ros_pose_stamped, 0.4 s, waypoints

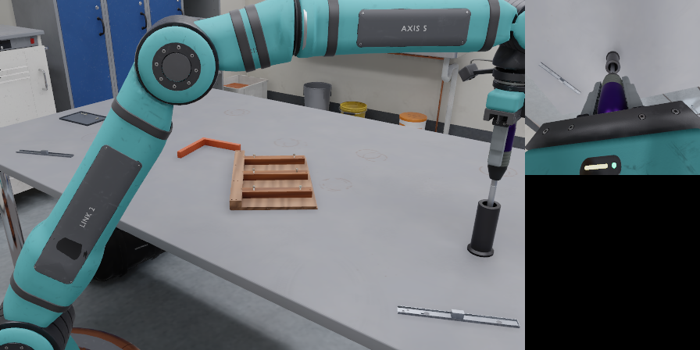R 832 -398 199, 0 0 -100, 96 29 0, 35. Base. Camera 40 -858 526, 49 77 -41, 84 -54 -1
pose: {position: {x: 0.8315, y: -0.3981, z: 0.1986}, orientation: {x: -0.594, y: -0.805, z: 0.002, w: 0.000}}
gripper: {position: 0.0346}
base: {forward: 0.0000, left: 0.0000, turn_left: 0.000}

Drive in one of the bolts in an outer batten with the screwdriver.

pose: {position: {x: 0.8212, y: -0.3811, z: 0.2613}, orientation: {x: -0.557, y: -0.830, z: 0.002, w: 0.001}}
gripper: {position: 0.0246}
base: {forward: 0.0000, left: 0.0001, turn_left: 0.000}
